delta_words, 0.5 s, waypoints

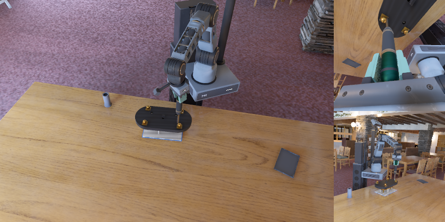R 71 779 815, 17 98 11, -54 0 84, 30. Base. Camera 1088, 1 73 68, 100 -1 0

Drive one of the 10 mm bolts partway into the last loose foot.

R left 4 up 6 near 3 close 30
